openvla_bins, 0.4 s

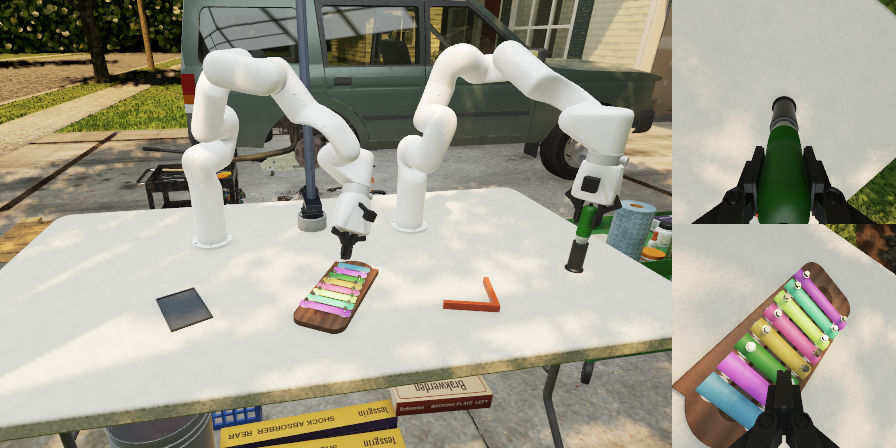R 28 70 1098, -16 96 -23, -87 -24 -43, 0. L 674 -20 1109, 0 91 41, 64 32 -70, 35. Camera 1360, 0 -91 -41

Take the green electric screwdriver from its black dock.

131 128 133 85 161 112 0 128 128 128 128 128 128 0
